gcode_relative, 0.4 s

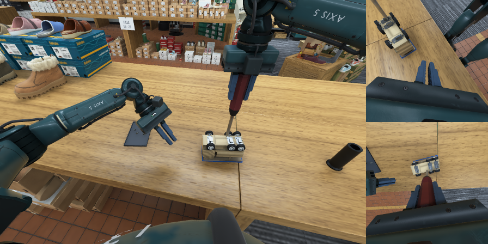R 498 -50 278, -1 0 -100, 18 -98 0, 29. L 447 135 104, -22 -64 -73, -81 54 -23, 8. Base. Head 13 42. Camera 111 18 506, 72 16 -67, 22 -98 0

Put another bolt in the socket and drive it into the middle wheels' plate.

T1 G91 G1 X18.2 Y-8.3 Z-20.0 A0.0 B0.0 C0.0 S0.4
T2 G91 G1 X39.4 Y78.7 Z-3.4 A15.1 B-11.6 C-26.5 S9.0
